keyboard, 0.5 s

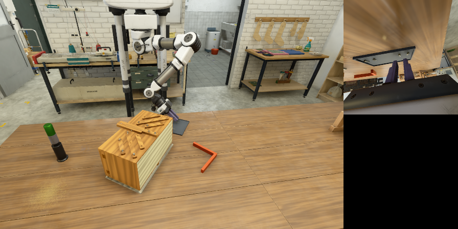R 36 585 878, 71 67 -20, 27 0 96, 15. Base. Camera 1380, 1 54 84, 100 -2 0

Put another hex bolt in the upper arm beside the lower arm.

> f5 w1 z7
